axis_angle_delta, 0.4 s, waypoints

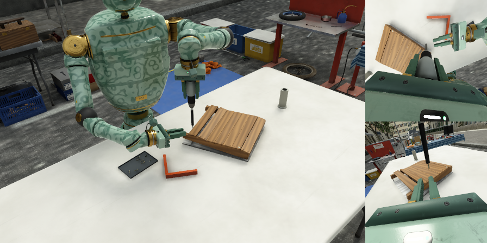R 520 65 139, 0 99 -15, 100 1 3, 14. L 533 111 313, 0 0 -100, -50 -87 0, 36. Base. Camera 1468 -292 893, -77 30 -57, 40 92 -6

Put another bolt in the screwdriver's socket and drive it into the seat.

right position: 0.2 -5.7 -1.7; rotation: -0.68 -0.69 0.23 23.0; gripper: 0.9
left position: 4.1 7.7 -2.8; rotation: 0.79 -0.51 -0.35 0.3; gripper: 2.6
